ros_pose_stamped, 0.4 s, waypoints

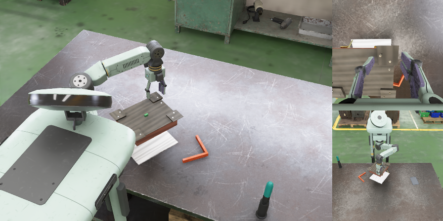R 753 3 222, -4 1 -100, 84 -54 -4, 68. Base. Camera -530 -610 1448, 67 29 -69, 39 -92 -1
pose: {position: {x: 0.7530, y: 0.0035, z: 0.2220}, orientation: {x: -0.876, y: -0.481, z: 0.015, w: 0.016}}
gripper: {position: 0.0676}
base: {forward: 0.0000, left: 0.0000, turn_left: 0.000}

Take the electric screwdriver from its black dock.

pose: {position: {x: 0.6844, y: -0.1307, z: 0.2448}, orientation: {x: -0.919, y: -0.394, z: 0.016, w: 0.013}}
gripper: {position: 0.0436}
base: {forward: -0.0001, left: -0.0001, turn_left: 0.000}
